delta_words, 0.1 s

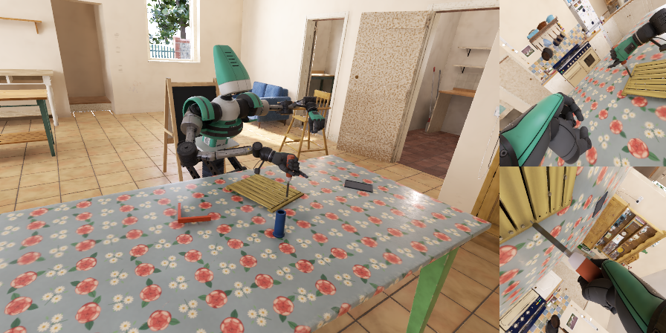R 239 492 1140, 45 12 -88, 86 19 47, 0, tips 33 78 94, 29 110 121, 5 34 71, -9 30 66, -21 29 66. L 388 416 1537, 6 97 -25, -21 26 94, 3, tips 18 -34 107, 18 -60 108, 6 -43 74, -10 -40 66, -21 -39 59. Base. Camera 1424, 2 38 92, 100 -6 0

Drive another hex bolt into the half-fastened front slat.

R right 0 tipaway 0t501500500i499500500m499512487r499514488l498512480 L right 0 close 1t500500500i500501500m500500500r500500500l500500500 B500500500
